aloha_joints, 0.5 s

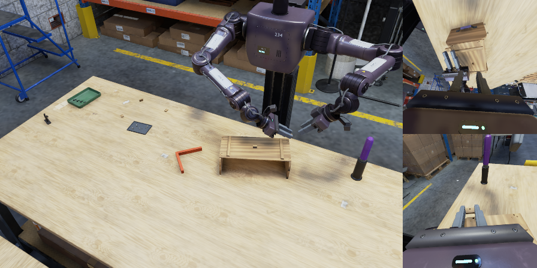R joints 74 9 -95 76 -35 30 -129, 420 223 152, -34 80 -49, 92 39 -1, 21. L joints 111 73 -108 95 -70 41 35, 494 293 262, 6 -64 -76, 100 8 1, 30. Torso joints 709. Base. Camera 1622 500 1189, -64 -40 -65, -49 87 -4
[1.945, 1.276, -1.891, 1.651, -1.221, 0.719, 0.602, 0.27, 1.294, 0.157, -1.654, 1.323, -0.617, 0.527, -2.253, 0.19, 0.709, 0.000, 0.000, 0.000]

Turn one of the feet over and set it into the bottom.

[1.945, 1.276, -1.891, 1.651, -1.220, 0.720, 0.603, 0.27, 1.266, 0.146, -1.661, 1.294, -0.589, 0.533, -2.274, 0.00, 0.709, 0.000, 0.000, 0.000]
